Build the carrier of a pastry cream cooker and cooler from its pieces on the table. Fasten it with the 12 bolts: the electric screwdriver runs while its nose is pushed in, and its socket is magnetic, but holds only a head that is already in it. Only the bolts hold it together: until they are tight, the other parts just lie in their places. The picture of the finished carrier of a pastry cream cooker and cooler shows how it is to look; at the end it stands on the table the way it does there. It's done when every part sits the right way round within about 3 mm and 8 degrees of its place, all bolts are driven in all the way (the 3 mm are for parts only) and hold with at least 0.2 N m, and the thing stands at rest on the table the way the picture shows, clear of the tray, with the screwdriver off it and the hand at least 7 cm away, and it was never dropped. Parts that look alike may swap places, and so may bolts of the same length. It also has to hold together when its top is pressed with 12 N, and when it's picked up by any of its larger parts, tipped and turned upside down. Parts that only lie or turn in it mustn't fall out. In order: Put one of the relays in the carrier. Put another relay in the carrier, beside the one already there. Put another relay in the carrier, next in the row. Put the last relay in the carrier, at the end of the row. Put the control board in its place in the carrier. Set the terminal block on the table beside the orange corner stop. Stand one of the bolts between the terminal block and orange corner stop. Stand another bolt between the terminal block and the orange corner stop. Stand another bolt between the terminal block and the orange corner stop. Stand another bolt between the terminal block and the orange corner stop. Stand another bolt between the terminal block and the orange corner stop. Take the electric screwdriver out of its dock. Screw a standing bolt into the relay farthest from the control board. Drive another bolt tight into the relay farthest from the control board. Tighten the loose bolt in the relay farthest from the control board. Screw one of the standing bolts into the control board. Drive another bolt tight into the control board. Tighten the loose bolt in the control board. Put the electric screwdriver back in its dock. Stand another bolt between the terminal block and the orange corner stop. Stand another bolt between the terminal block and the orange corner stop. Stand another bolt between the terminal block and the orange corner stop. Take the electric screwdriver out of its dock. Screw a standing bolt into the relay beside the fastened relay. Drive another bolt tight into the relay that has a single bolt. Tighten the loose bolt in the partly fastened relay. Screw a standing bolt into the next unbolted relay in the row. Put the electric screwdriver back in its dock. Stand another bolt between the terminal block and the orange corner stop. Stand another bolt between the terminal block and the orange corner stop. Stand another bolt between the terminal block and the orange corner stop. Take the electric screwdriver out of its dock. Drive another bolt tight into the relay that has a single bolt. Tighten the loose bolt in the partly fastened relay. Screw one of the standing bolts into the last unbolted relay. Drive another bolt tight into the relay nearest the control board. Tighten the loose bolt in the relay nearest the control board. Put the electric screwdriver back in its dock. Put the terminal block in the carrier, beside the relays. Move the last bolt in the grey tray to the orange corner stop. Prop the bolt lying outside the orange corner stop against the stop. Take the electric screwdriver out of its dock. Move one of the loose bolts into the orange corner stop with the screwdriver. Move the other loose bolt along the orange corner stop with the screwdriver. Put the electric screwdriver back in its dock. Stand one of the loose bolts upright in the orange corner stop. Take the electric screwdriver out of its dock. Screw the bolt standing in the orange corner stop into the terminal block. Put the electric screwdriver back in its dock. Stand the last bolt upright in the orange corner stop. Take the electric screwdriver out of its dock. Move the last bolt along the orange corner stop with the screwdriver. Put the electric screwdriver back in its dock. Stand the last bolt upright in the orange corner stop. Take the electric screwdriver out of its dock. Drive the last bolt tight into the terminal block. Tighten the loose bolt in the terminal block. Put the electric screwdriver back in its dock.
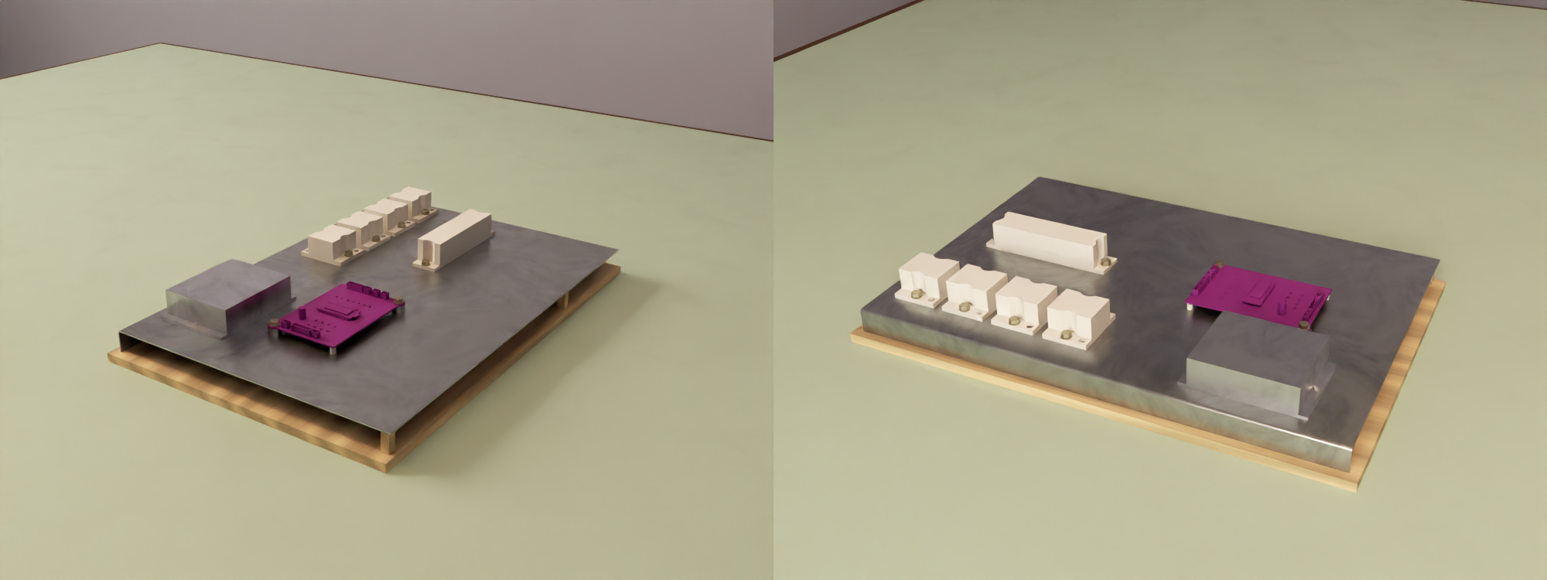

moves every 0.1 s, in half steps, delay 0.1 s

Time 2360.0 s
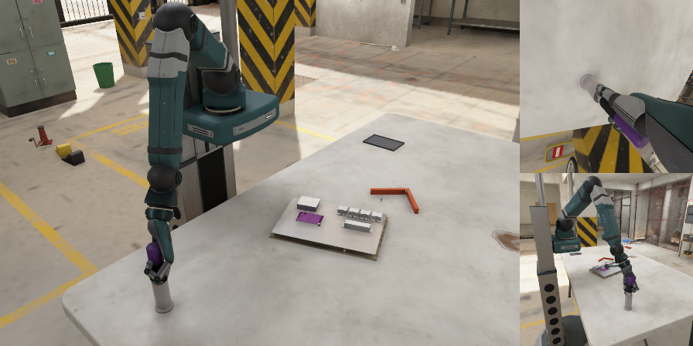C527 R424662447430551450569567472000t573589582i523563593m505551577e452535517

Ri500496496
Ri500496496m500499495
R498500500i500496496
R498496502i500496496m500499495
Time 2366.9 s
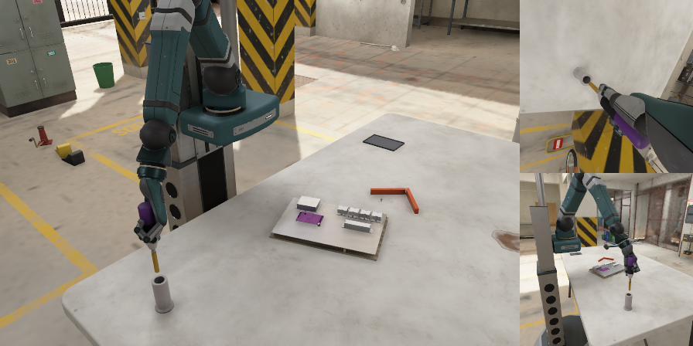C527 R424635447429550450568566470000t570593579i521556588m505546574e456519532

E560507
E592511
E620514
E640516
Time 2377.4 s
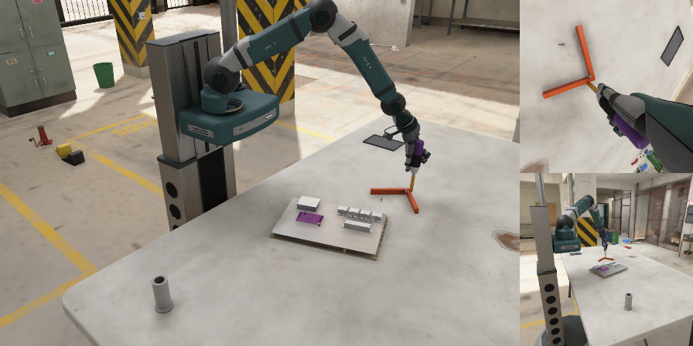C527 R634660568563552442514566574000t572592579i522554587m505545574e543544581

Ri500497495
hold
hold
Rm500501494
hold
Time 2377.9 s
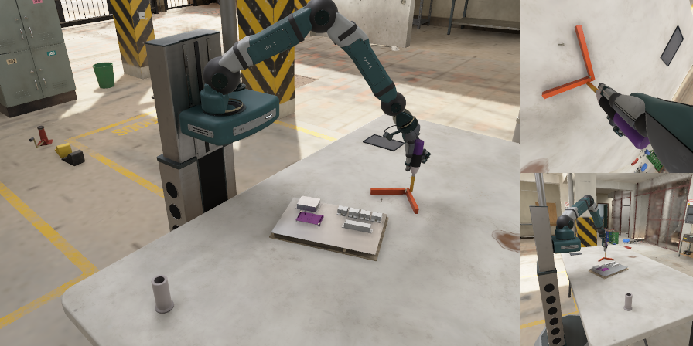C527 R635660569563552442514566574000t572592579i522554587m505545574e543544581

hold
R497498497500500500500
R494490496
R497486497
R498486501
R498486505
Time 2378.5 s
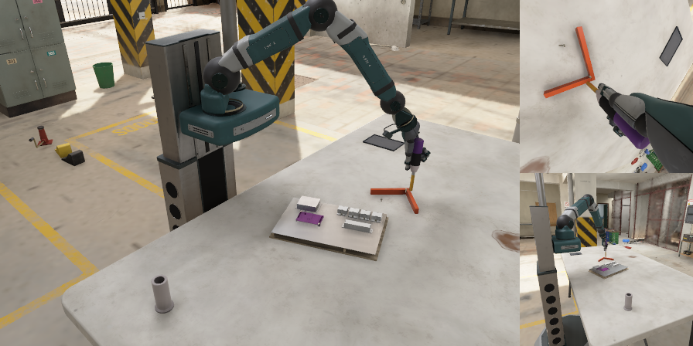C527 R634658568563551442514566574000t572592579i522554587m505545574e542543581

R499484509500498500500
R498484511
R498486511
R498492507
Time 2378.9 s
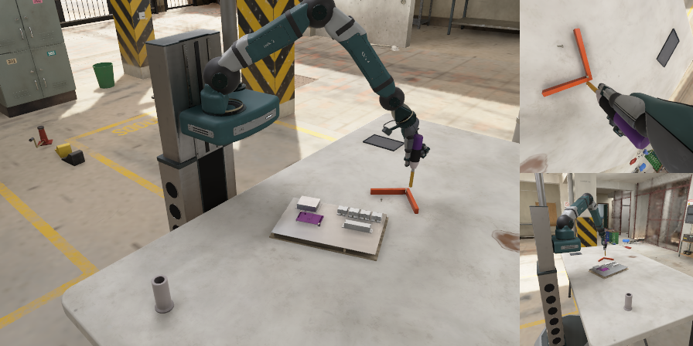C527 R634655570564551442513566574000t572592579i522554587m505545574e541540582

hold
R499498503
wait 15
R501498504502502499500
R504498505505506496500
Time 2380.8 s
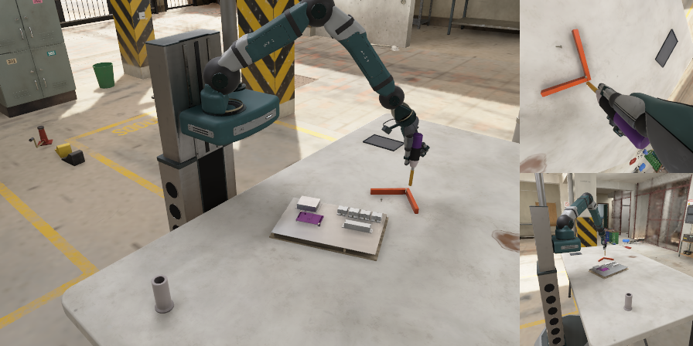C527 R634654570564551443513566574000t572592579i522554587m505545574e541540582

R504498505505506496500
hold
hold
hold
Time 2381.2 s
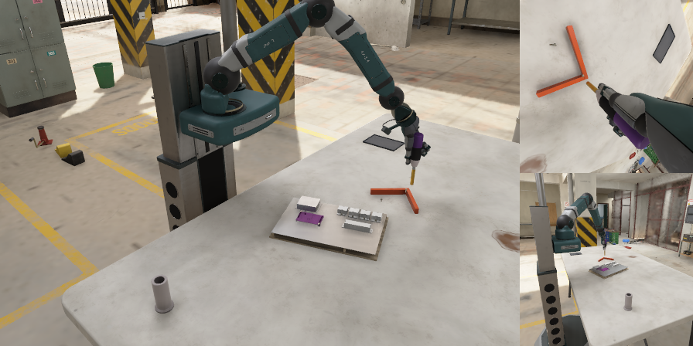C527 R634654571563551442517564575000t572592579i522554587m505545574e541540582

hold
R499498503
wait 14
R494500502
R488504502
R483508500
R483508500
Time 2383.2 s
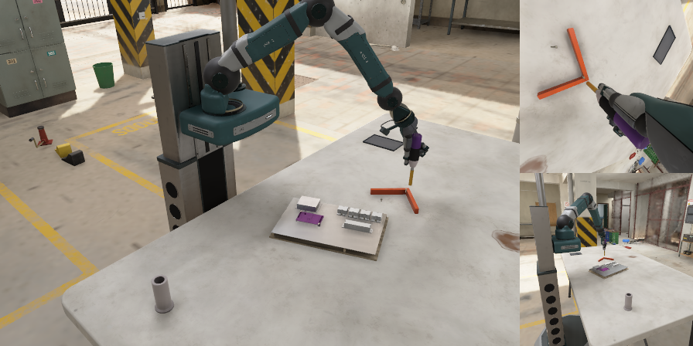C527 R632655571563551442517564575000t572592579i522554587m505545574e541540582

R485510499
R489508500503502501500
R492508501
R496506501
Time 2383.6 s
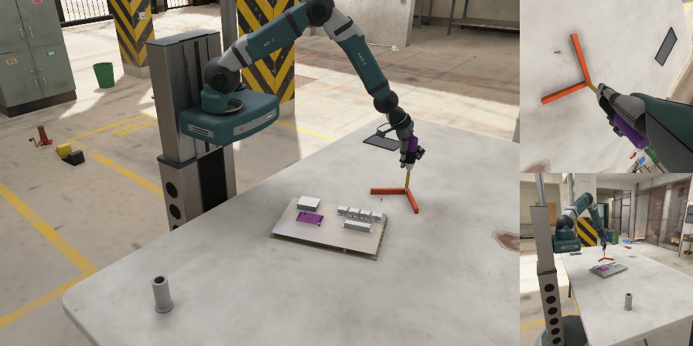C527 R630657570563551441518564575000t572592579i522554587m505545574e541540582

R498506501
hold
R500502500
hold
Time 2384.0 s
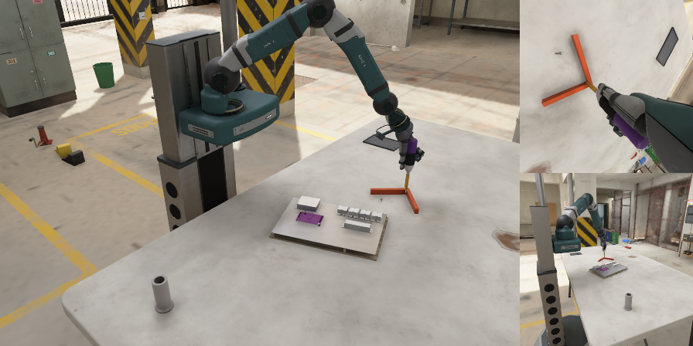C527 R630659570563551441518564575000t572592579i522554587m505545574e541541581

hold
hold
hold
hold
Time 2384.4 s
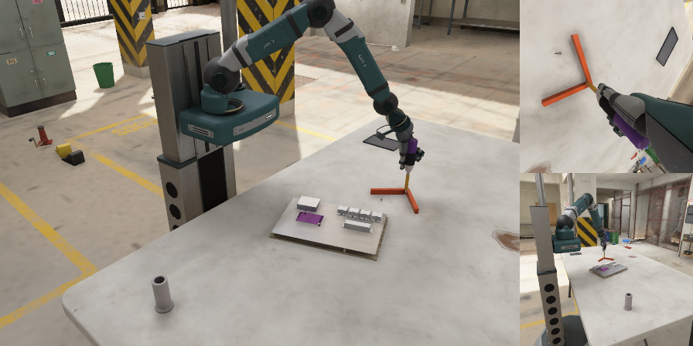C527 R630659570562552441518564575000t572592579i522554587m505545574e541541581

hold
hold
hold
hold
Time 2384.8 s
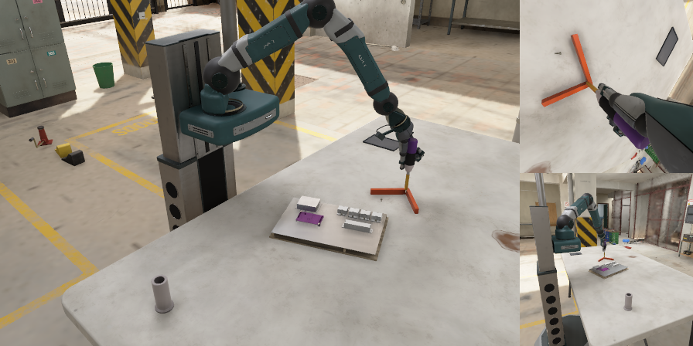C527 R630659570562552441518564575000t572592579i522554587m505545574e541541581

hold
hold
hold
hold
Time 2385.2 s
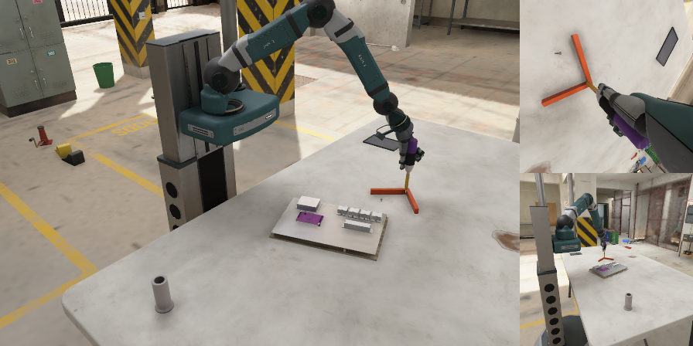C527 R630659570562552441518564575000t572592579i522554587m505545574e541541581

R500502500
R501502502
R503500503500498500500
hold
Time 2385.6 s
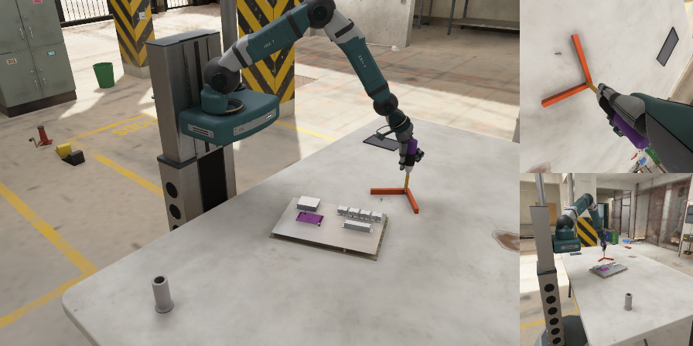C527 R630659570563551441518564575000t572592579i522554587m505545574e542541582

R501496504
hold
R501498504
R503498503
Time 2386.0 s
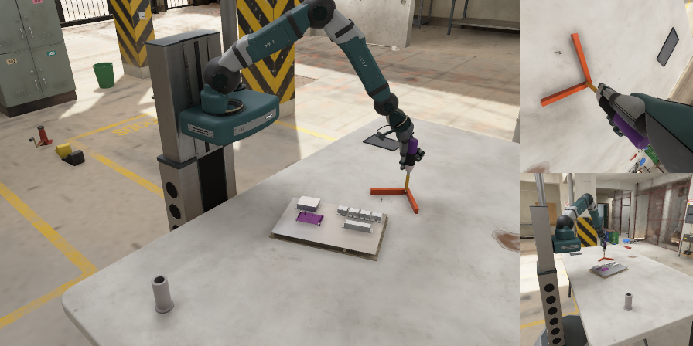C527 R630659570563551442517564575000t573591579i522554587m505545574e542541582

hold
R502498506
R502498506
R502498506
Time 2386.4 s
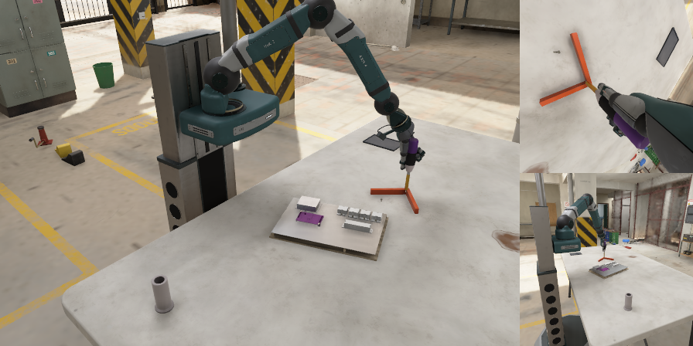C527 R631659571563552442517564575000t573591579i522553587m505545574e542541582

hold
hold
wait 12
R496496501
R494494500
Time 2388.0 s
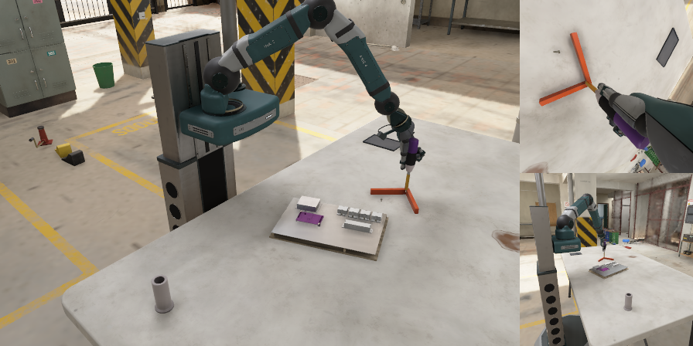C527 R631659571563552442517564575000t573591579i522553587m505545574e542542582

R494494502
R497494503
R499490503
R499488503
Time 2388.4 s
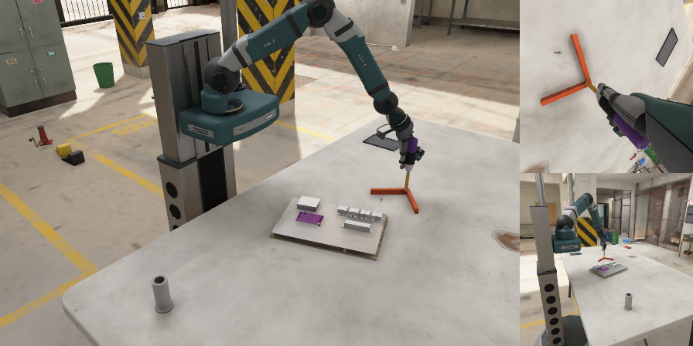C527 R630658571563551442517564575000t573591579i522553587m505545574e541540582

R497486503
R501486504
R516484503
R529484503
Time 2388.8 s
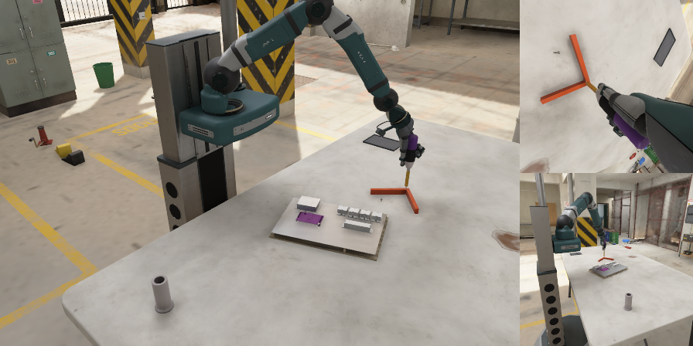C527 R631655571563551442517564575000t573591579i522553587m505545574e540539582

R522490503
R507498502
hold
hold
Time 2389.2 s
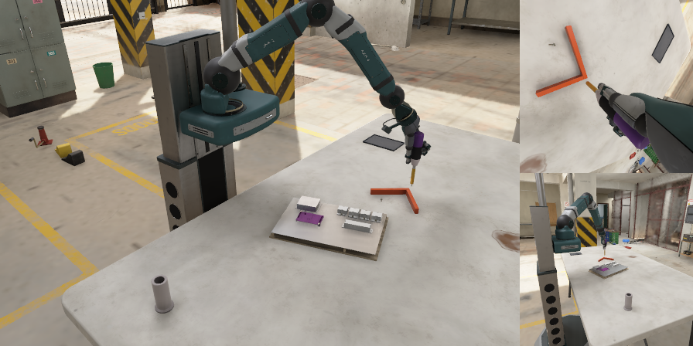C527 R635654571563551442517564575000t573591579i522553587m505545574e541540582

hold
hold
hold
hold
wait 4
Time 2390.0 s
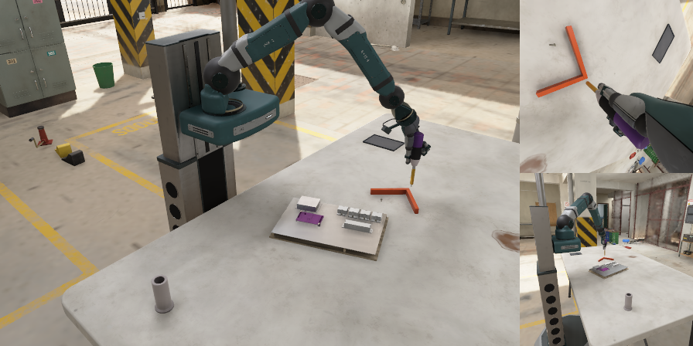C527 R634654571563551442518564575000t573591579i522553587m505545574e541540582

hold
hold
hold
hold
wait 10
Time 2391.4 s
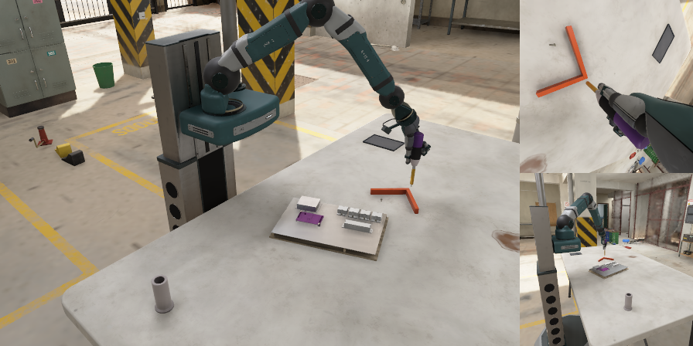C527 R634654571563551442518564575000t573591579i522553587m505545574e541540582

hold
hold
hold
hold
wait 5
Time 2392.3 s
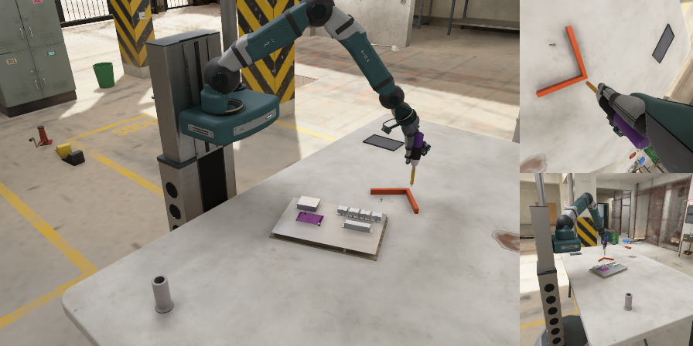C527 R634654571563551442518564575000t573591579i522553587m505545574e541540582

hold
hold
hold
hold
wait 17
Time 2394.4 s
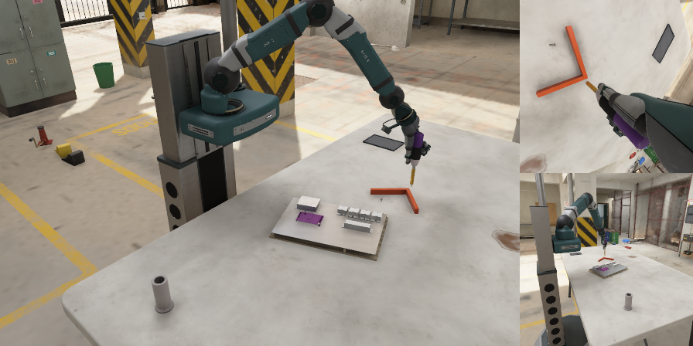C527 R634654571563551442518564575000t573591579i522553587m505545574e541540582

hold
hold
hold
hold
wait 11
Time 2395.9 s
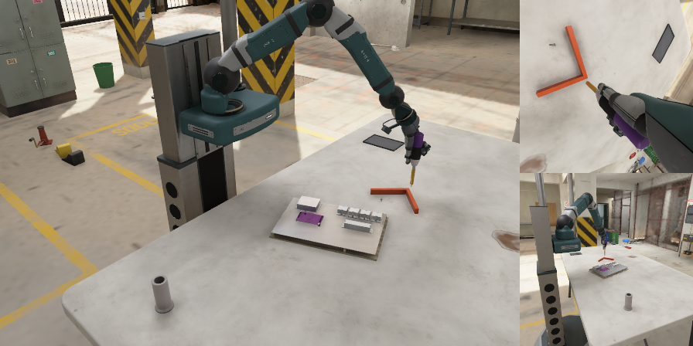C527 R634654571563551442518564575000t573591579i522553587m505545574e541540582

hold
R494490494
R487476477500504500500
R475464454500508500500
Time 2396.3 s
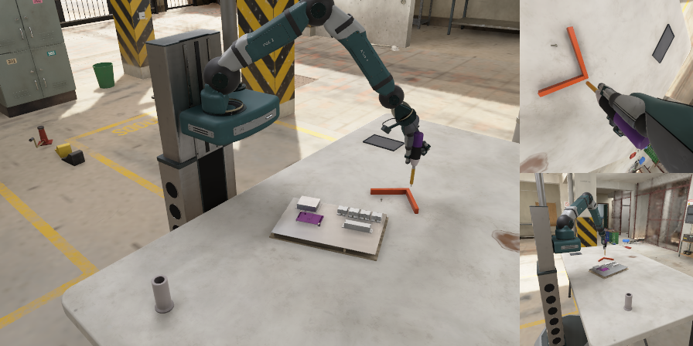C527 R633652568562551441519564575000t573591579i522553587m505545574e539538581

R463460433501512502500
R452466420503516501500
R444482416503518501500
R438492416500518500500
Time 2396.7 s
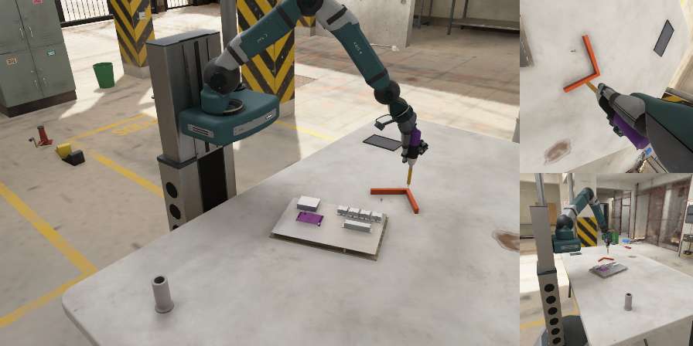C527 R623645552555551435527564572000t573591579i522553587m505545574e533530574

R436496417500518500500
R432498416501518502500
R432498416501518502500
R432498418500520500500
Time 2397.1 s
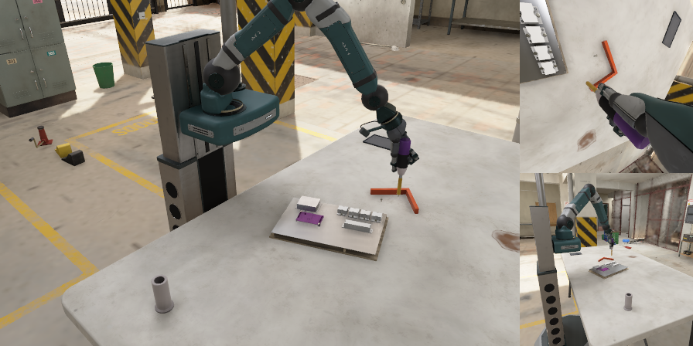C527 R608645534546551428536564568000t573591579i522553587m505545574e527526567

R432500418500520500500
R430500419501520502500
R427500422501520502500
R428504430500520500500
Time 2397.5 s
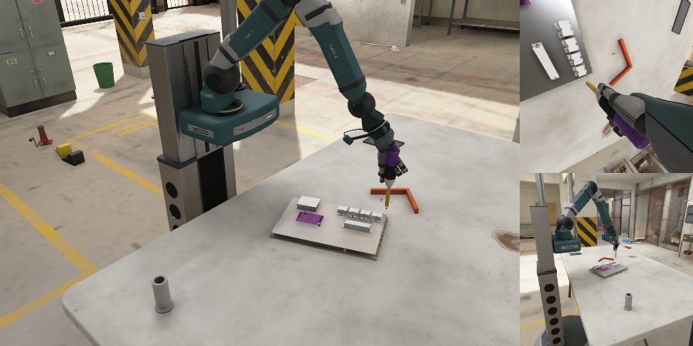C527 R595645519537551422544564563000t573591579i522553587m505545574e523524561

R435512443500518500500
R452518460501512502500
R473524478501506502500
R488522491
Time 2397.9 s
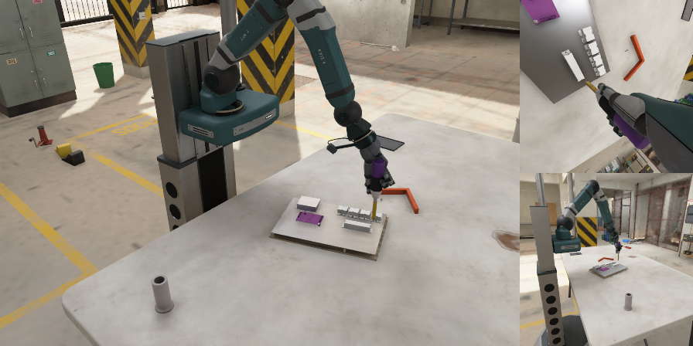C527 R583649508528551419551564558000t573591579i522553587m505545574e520524555

hold
R498500501502502499500
hold
hold
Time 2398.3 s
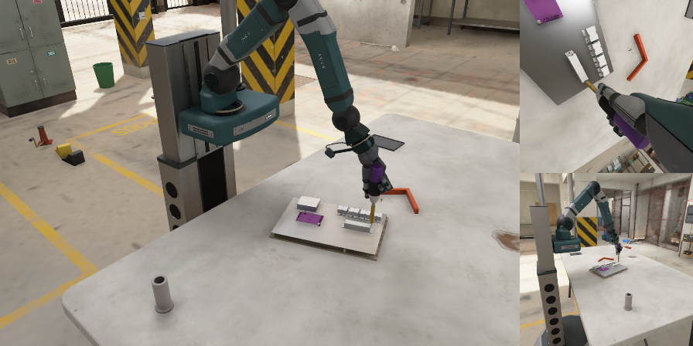C527 R582651508527551419552564557000t573591579i522553587m505545574e521525554

hold
hold
hold
hold
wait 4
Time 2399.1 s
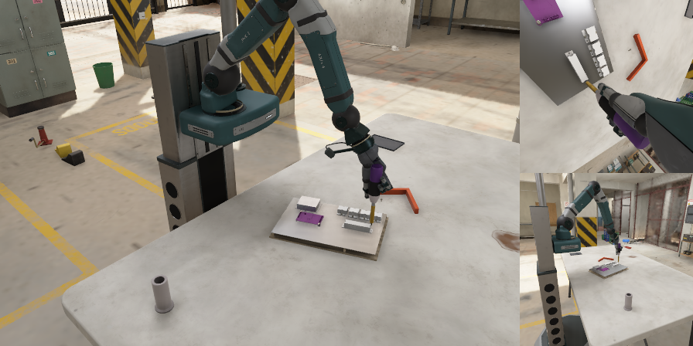C527 R582651508527551419552564557000t573591579i522553587m505545574e521525554

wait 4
R503502501
R503506501
R503508501
R501508502
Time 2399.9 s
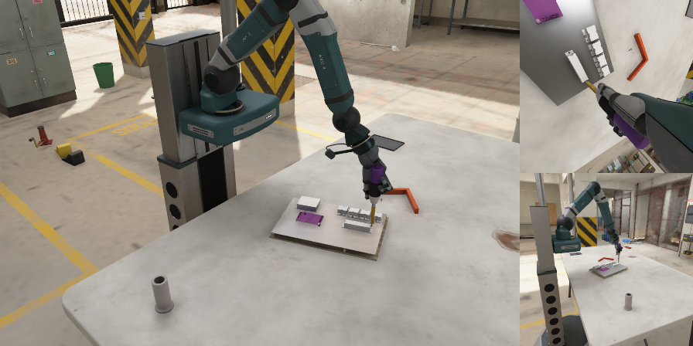C527 R582652508527551419552564557000t573591579i522553587m505545574e521525553

R501508502
R503508501
hold
R501502502
